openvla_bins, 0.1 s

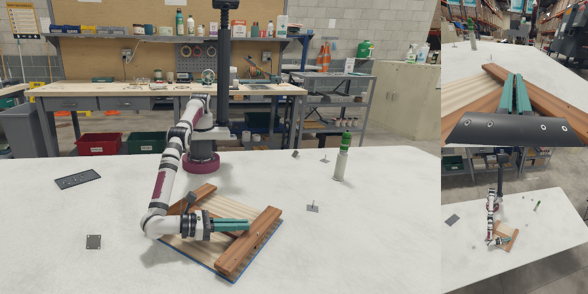R 66 215 729, 99 5 16, 13 36 -92, 6. Camera 1278, 2 -93 -36

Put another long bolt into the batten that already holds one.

128 129 128 128 128 128 0
